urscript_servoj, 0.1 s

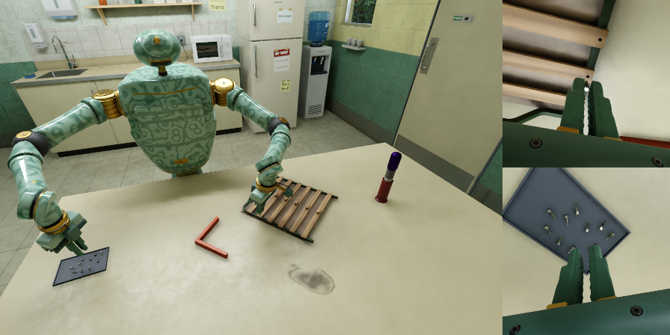R joints 93 44 -94 70 -116 97 115, 580 -320 75, -8 7 -99, -87 48 11, 9. L joints 72 42 -64 78 117 -116 -68, 545 279 53, -14 -12 -98, 67 -75 -1, 6. Torso joints 257. Base. Camera 1193 99 692, -81 19 -55, 25 97 -3
servoj([1.6231, 0.7660, -1.6384, 1.2294, -2.0271, 1.6987, 2.0140]) # right
rq_move(235) # right
servoj([1.2572, 0.7324, -1.1172, 1.3676, 2.0425, -2.0170, -1.1829]) # left
rq_move(241) # left
set_torso([0.257])
set_base([0.000, 0.000, 0.0000])

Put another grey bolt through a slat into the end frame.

servoj([1.5887, 0.7990, -1.6259, 1.2803, -2.1126, 1.6308, 2.2632]) # right
rq_move(233) # right
servoj([1.2570, 0.7324, -1.1170, 1.3675, 2.0415, -2.0164, -1.1832]) # left
rq_move(242) # left
set_base([0.000, 0.000, 0.0002])
